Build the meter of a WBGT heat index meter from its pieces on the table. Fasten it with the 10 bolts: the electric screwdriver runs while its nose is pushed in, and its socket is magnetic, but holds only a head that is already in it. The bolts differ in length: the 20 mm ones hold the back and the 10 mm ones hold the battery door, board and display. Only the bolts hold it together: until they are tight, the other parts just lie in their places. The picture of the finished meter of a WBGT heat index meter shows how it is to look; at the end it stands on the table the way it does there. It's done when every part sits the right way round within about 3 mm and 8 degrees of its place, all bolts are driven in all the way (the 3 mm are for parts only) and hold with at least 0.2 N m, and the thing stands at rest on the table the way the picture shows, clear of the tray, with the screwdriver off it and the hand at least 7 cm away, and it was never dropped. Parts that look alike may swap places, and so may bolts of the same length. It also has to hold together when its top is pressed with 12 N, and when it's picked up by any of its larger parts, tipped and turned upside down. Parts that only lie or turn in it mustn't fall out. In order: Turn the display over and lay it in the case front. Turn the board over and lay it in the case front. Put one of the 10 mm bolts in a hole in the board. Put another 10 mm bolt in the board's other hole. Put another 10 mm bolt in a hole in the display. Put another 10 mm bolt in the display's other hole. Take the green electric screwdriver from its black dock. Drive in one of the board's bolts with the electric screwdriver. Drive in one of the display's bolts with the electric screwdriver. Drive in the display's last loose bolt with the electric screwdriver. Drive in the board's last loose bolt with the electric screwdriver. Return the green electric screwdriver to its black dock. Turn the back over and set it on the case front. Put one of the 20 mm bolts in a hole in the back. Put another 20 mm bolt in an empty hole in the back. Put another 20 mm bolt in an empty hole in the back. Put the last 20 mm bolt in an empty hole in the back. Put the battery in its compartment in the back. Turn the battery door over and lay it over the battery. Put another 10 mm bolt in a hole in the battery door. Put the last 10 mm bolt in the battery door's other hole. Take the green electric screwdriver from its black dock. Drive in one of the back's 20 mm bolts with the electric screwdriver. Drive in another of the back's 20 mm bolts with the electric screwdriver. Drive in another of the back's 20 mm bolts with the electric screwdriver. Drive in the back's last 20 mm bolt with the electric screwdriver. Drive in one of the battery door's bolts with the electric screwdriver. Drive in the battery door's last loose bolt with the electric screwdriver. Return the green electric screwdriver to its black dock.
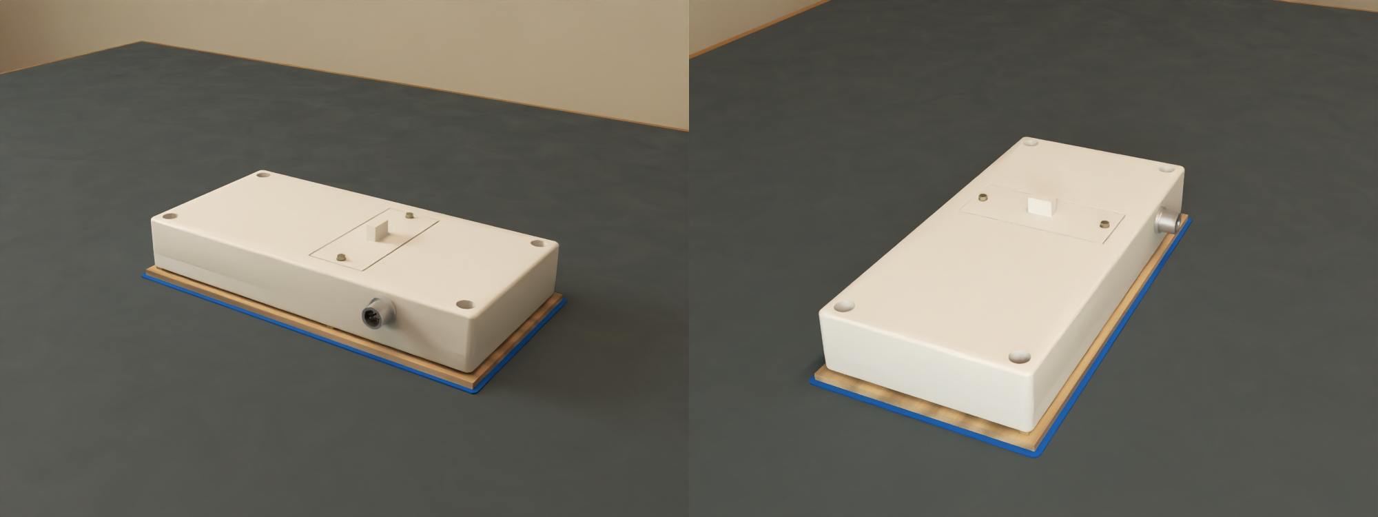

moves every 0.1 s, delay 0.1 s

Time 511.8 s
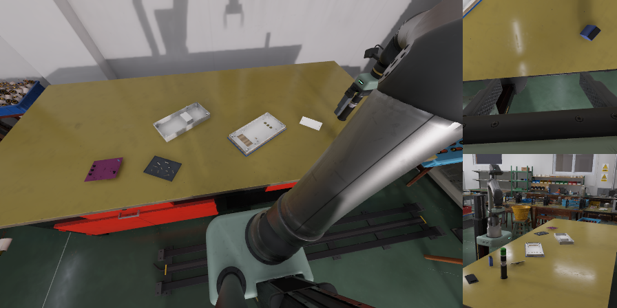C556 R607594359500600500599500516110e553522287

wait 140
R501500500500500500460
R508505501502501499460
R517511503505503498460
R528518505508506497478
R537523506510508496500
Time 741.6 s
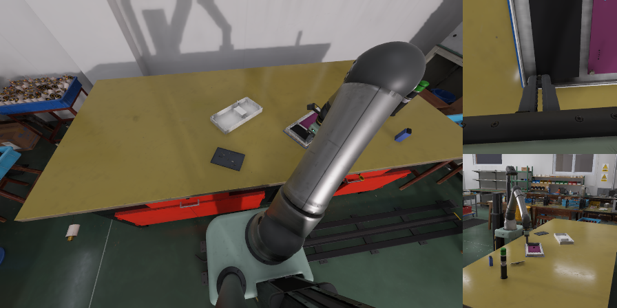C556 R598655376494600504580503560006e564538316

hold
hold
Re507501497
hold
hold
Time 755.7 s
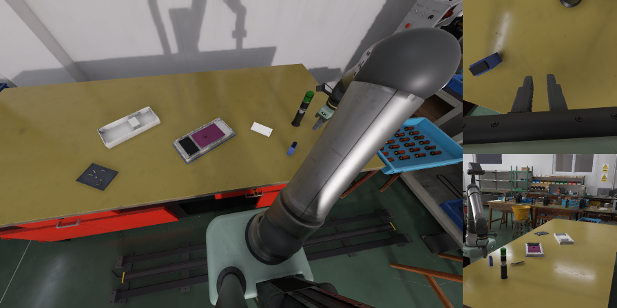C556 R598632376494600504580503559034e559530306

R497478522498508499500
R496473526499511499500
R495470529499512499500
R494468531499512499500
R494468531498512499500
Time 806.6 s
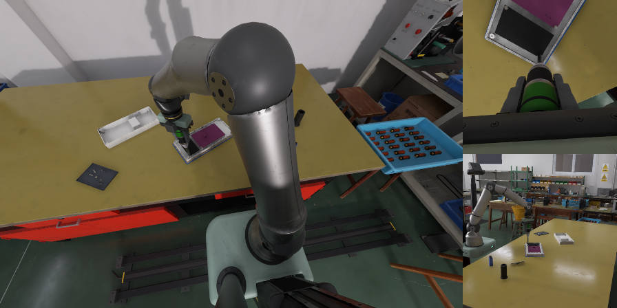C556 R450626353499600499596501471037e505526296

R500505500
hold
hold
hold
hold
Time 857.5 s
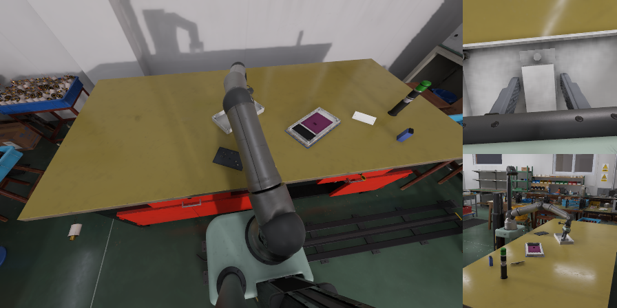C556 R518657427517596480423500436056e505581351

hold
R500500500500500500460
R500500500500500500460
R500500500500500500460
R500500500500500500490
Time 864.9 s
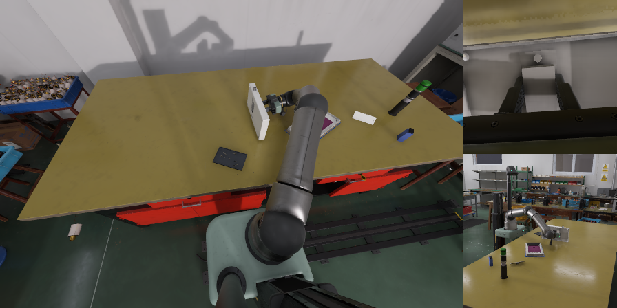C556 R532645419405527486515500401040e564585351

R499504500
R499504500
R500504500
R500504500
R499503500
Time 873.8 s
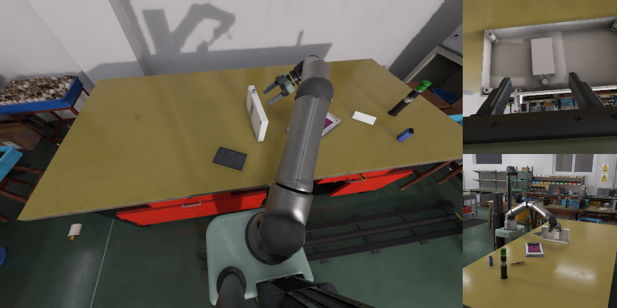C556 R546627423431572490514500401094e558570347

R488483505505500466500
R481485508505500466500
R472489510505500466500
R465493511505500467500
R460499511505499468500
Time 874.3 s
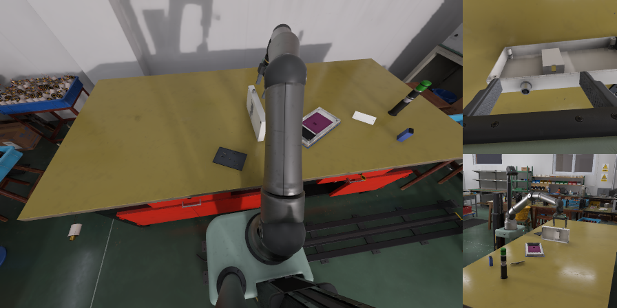C556 R533619428493600499514500401110e525552339

R462505510505499468500
R469511509505500467500
R478516508505500466500
R485519506505500465500
R490521504505500465500
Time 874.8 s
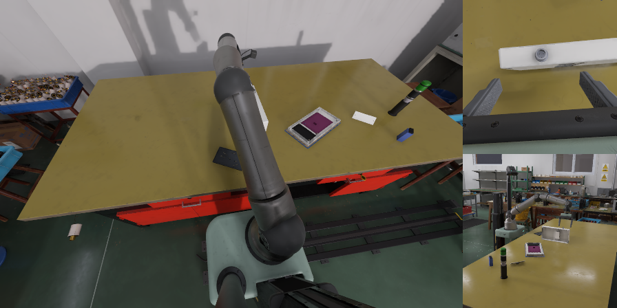C556 R519623432547588508515501401110e501559338

R492523504505500465500
R494524504505500467500
R499525504504500473500
R505525503503500481500
R510524503502500489500
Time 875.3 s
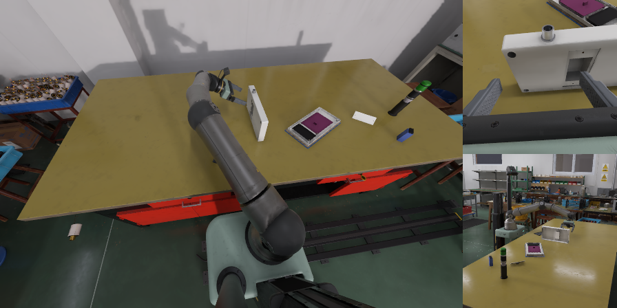C556 R517635434587548514516501401110e479583339

R511519502501500495500
R508510501
hold
hold
hold
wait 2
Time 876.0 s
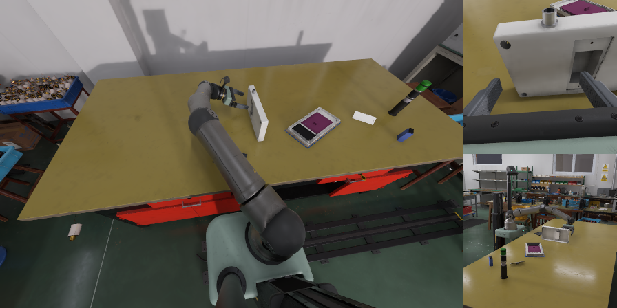C556 R520641435590541515516501401110e478591341

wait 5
R502501500
R508504501
R514506502
R518508503
R517508502499500500500
R513506502
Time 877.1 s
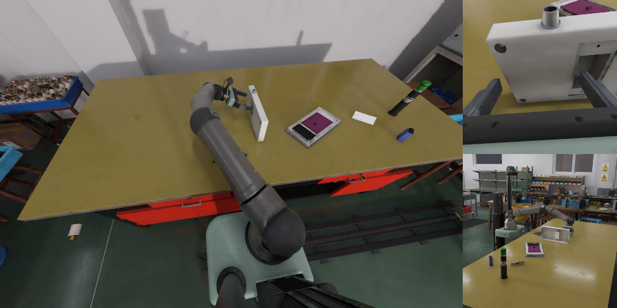C556 R525643436590541514516501401110e479592342

R508504501
R504502500
hold
hold
R500500500500500500460
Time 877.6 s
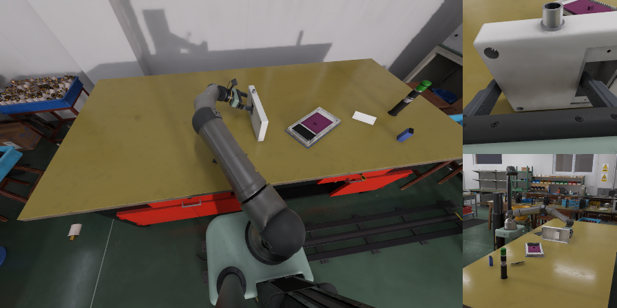C556 R529645436590541514516500401110e480592343

R500500500500500500460
R500500500500500500460
R500500500500500500490
R500500500500500500490
R500500500500500500490
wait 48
R500498500
R500490500
R502480499500501501500
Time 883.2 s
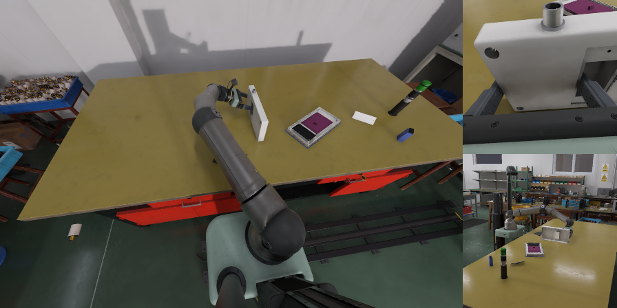C556 R529645436590542514516500401099e480592343

R510474497499504505500
R522475495498507510500
R535485493498510515500
R544496491498512518500
R548501490499513520500
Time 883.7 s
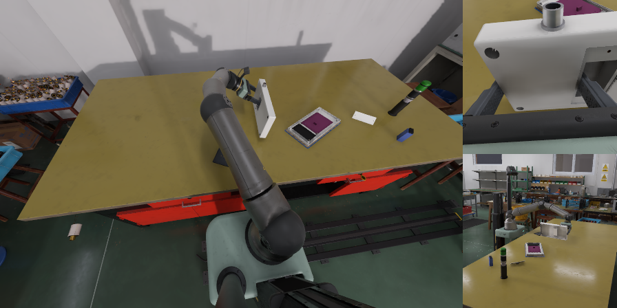C556 R541635434582557503503501400099e489581344

R547501489500513521500
R547501489501513521500
R547501489502514520500
R546500490504514520500
R545499492505513520500
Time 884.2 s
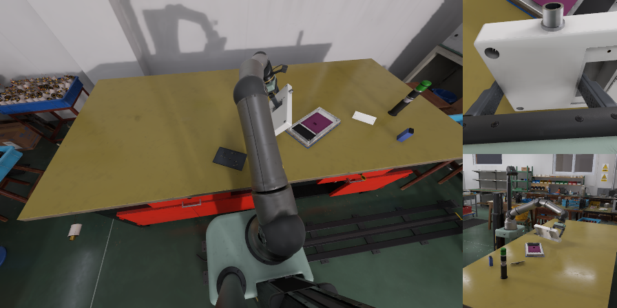C556 R570636427549587488474501403099e519568349

R546499493506513519500
R547500494507513519500
R546500493508513519500
R546499493509513519500
R545499494510513518500
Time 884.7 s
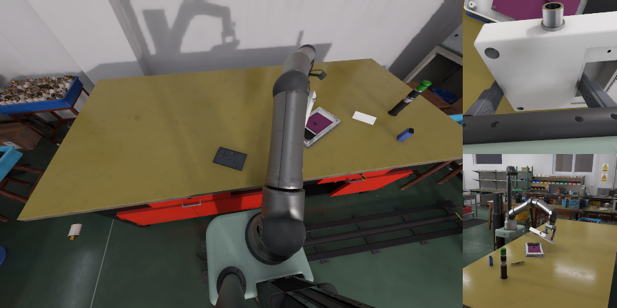C556 R592636424515599493452502412099e542566349

R545500494510513517500
R546499496511513517500
R547498498513513516500
R547498498514513515500
R545499497514513514500
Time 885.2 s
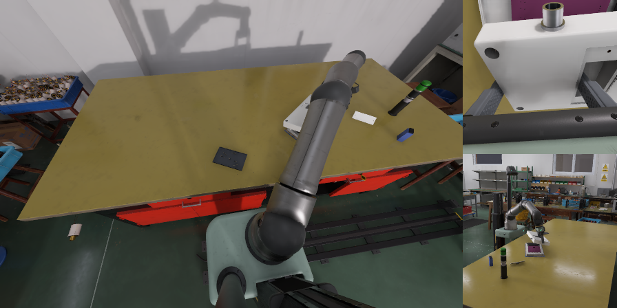C556 R618636422485598516431502428099e569570343

R538506497512511512500
R528514497509508509500
R513520499
R503521499
R498518499
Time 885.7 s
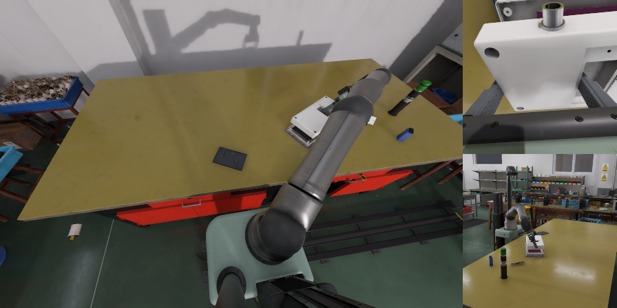C556 R633643421474590535421501439099e586578337

R499512499
R500506499
hold
hold
hold
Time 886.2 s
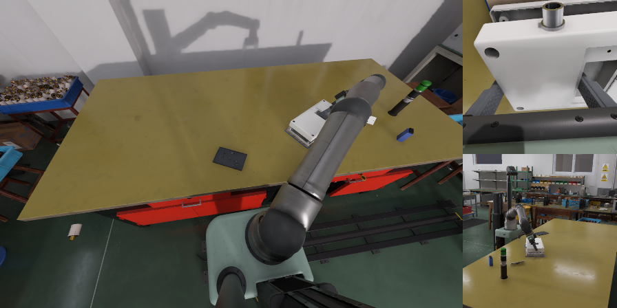C556 R633647421474590535421501439099e586579337

hold
hold
R499499500500500502500
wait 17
R500500499
R500503499
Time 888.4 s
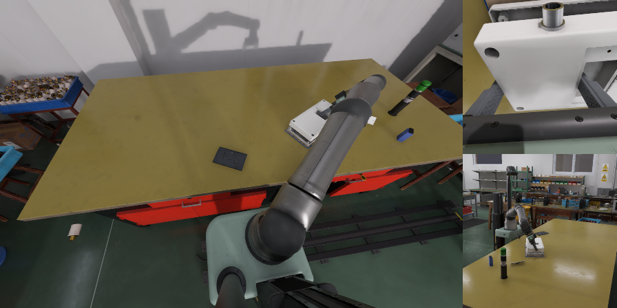C556 R633647421473590535421501439099e586580337

R500507499
R500509499
R500508498499501501500
hold
hold
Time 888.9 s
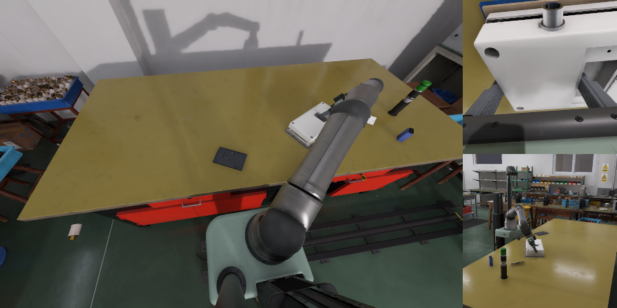C556 R633652421474590535420500440099e587581337

R499499500
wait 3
R500500499
R500502500
R500503500
R500503500
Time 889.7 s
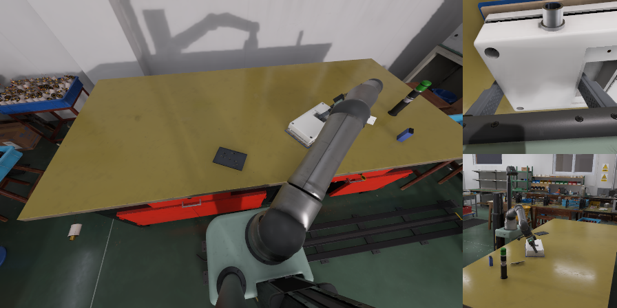C556 R633652421474590535420500440099e587581338

hold
R499503499
R499503499
R500504500
R499504499500500501500
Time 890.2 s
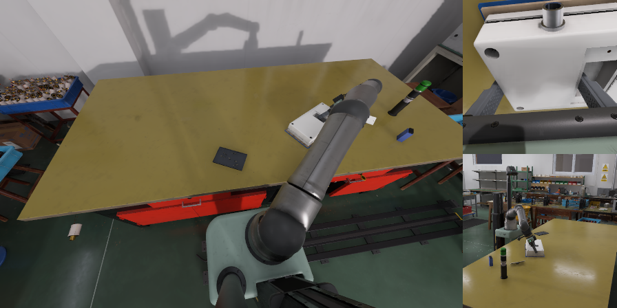C556 R633652421474590535420501439099e587581338

R498503498
R496504497
R496503498
R496503498500499500500
hold
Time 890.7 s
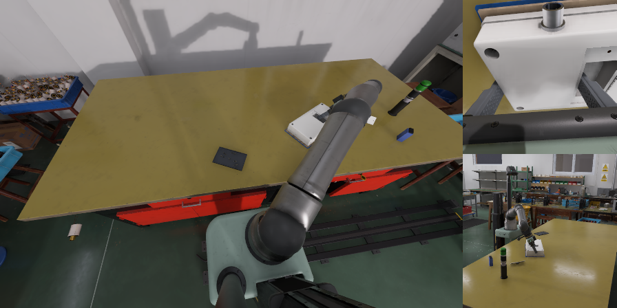C556 R632653420474590535420500439099e586580337

R497503497
R498503496
R500503496500498500500
R501504495
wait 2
R499503496499497499500
hold
R500503497498496498500
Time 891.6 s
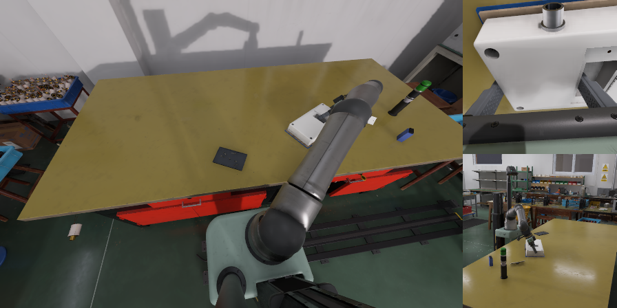C556 R633653420474590535420500440099e586580337

hold
R500503497498496498500
hold
R500503498
R500503499
R500503499500497499500
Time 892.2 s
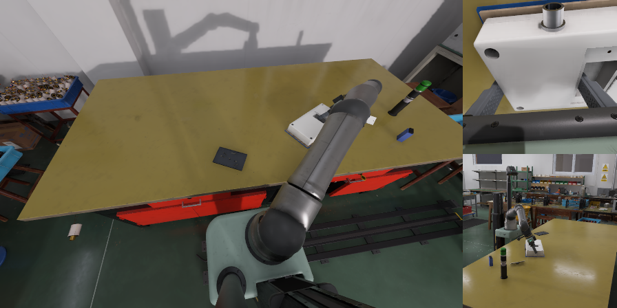C556 R633653420474590534421500439099e586581338

hold
hold
R499503500500499499500
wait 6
Re503496496
hold
hold
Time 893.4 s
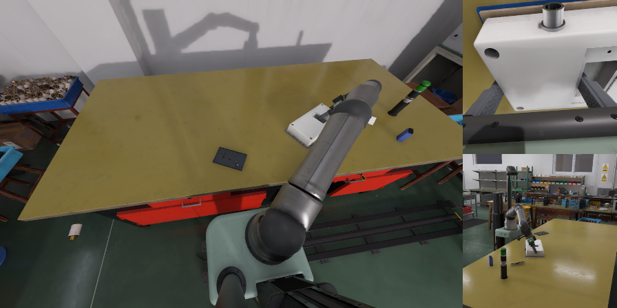C556 R633653420474590534421500439099e587581337

hold
hold
hold
R499503500501499499514
hold
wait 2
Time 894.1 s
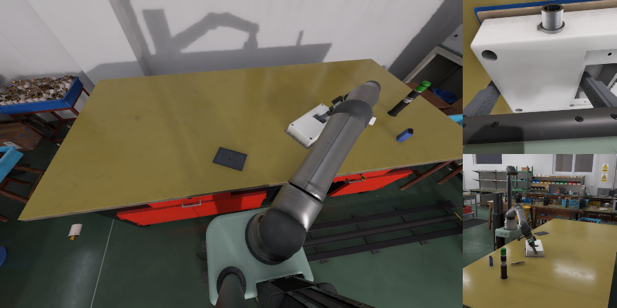C556 R632654420474590534421501439110e587580337

hold
hold
R501498500
R502492497
R504484494
R505479493
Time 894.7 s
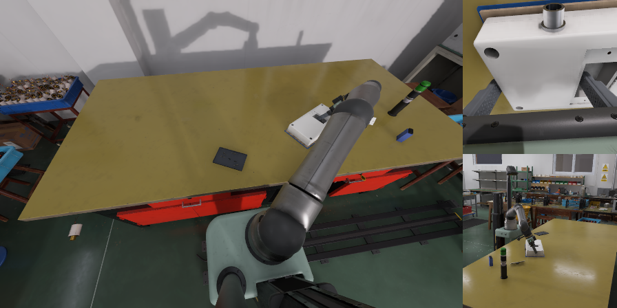C556 R633653419475590535421502438110e587579336

R505478494
R504479494
R503481495
R501488497
hold
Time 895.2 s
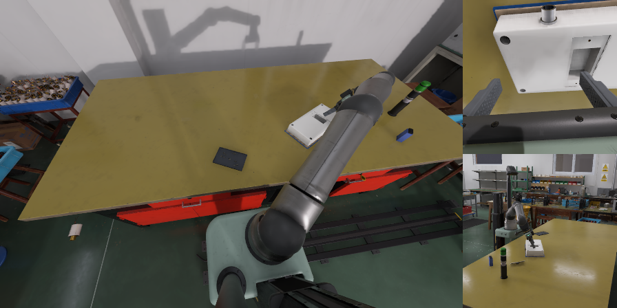C556 R635641416475590535421502439110e587573333

hold
hold
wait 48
R495500498500497500460
R485500494501490501460
R472500490502483502460
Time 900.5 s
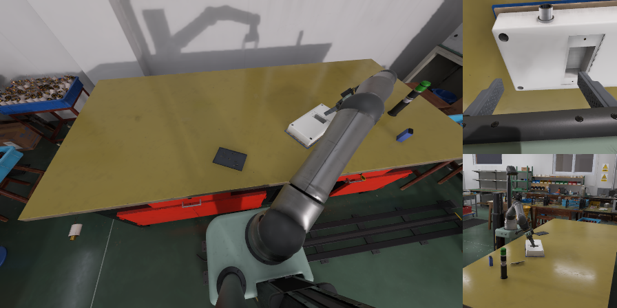C556 R634641415473590534424502435089e587573333

R461501484503475504460
R453501481503470505460
R451502480502469505476
R450503480502468506500
R451503479501467506500
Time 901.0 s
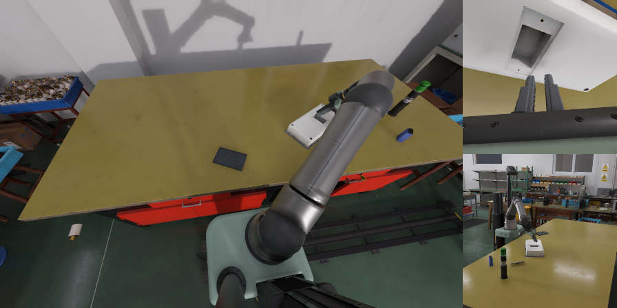C556 R611641406453586520464502407012e583564330

R453502478500467506500
R453501477499468506500
R453501476499468506500
R451501476498468506500
R452500476497468506500
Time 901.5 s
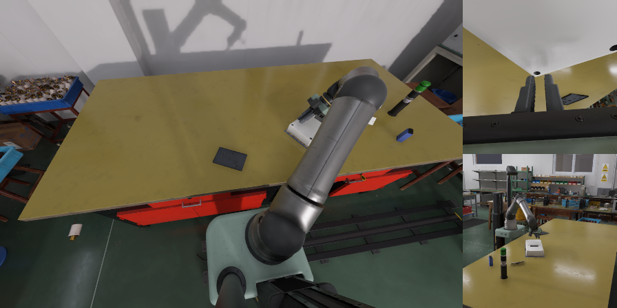C556 R585642394441580487524502403012e577560331

R453500476496467505500
R455500477496467505500
R456500477496468505500
R457501478495468504500
R457501480495467503500
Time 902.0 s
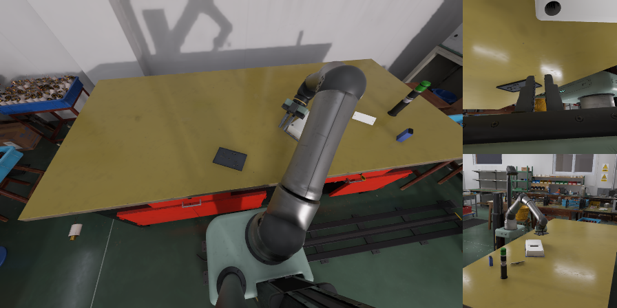C556 R560643382454572448576501435012e565557336

R458502481494468502500
R459502480494468502500
R460502481494468501500
R460502481494468500500
R459502482494468500500e467502505
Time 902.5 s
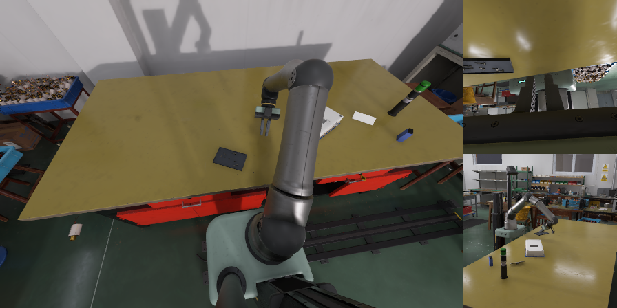C556 R537644372493564424600500491012e548556340

R459501482494468499500
R461500482494469498500
R462500483494469498500
R462500483495468498500
R460501484495468497500
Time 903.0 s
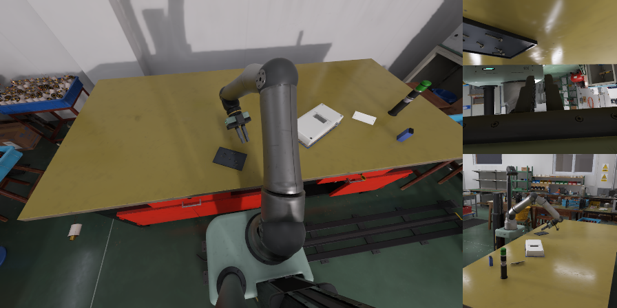C556 R515644362541555427587500549012e528556342

R459501486496468496500
R458501488496468495500
R460504488497471495500
R467513491498477496500
R478520495499484498500
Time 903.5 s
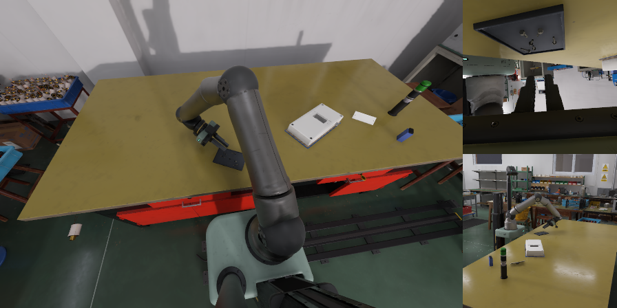C556 R492645355579545460545500589012e504558339

R490524498e488517506
R498522499500498500500
R501517500500500500500
R500510500
R501505501
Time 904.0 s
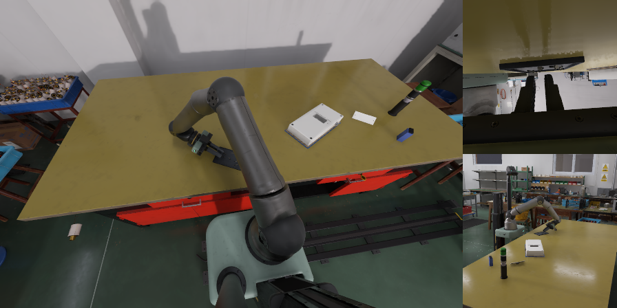C556 R488656354584544468536500593012e496566341

hold
hold
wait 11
R500501500
hold
R499502500
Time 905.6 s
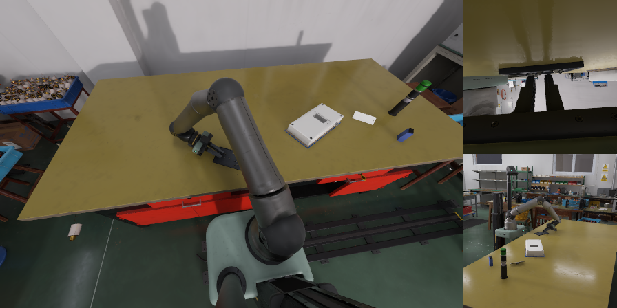C556 R488657354584544468536500593012e496567341

R499502500
R500502501
R500502501
R500502500
R500502500
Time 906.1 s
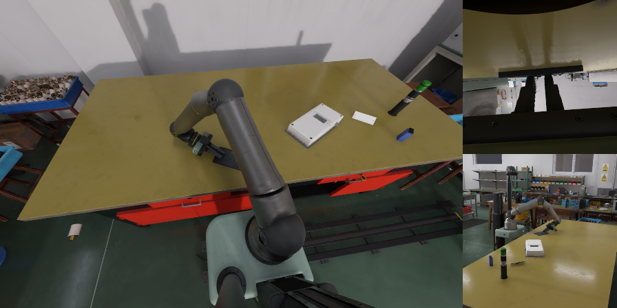C556 R488658354584544468536500593012e496568342

R500502500
R500502500
R500502500
R500502500
R499503500
hold
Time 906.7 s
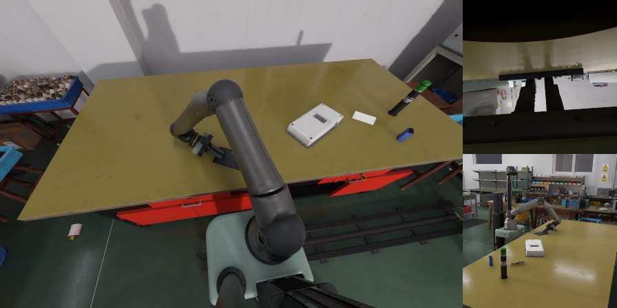C556 R488659354584544468536500593012e496569342

hold
hold
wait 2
Re481492485
hold
hold
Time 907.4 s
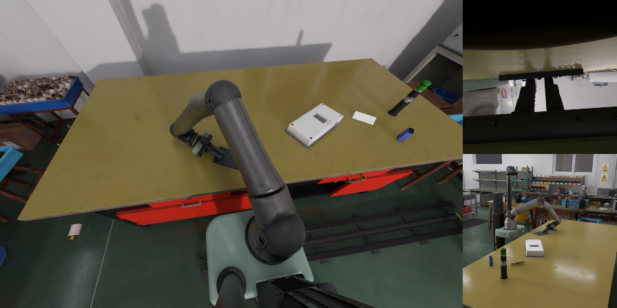C556 R488659354584543468536500593012e490567338

hold
hold
hold
R501502500
hold
R501501500
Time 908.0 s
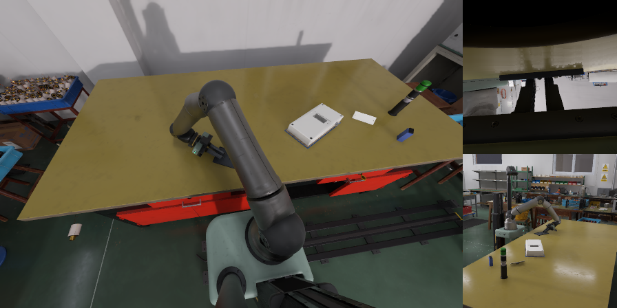C556 R488659354584543468536500593012e490567338

R501501500
hold
hold
R500501500500500500487
hold
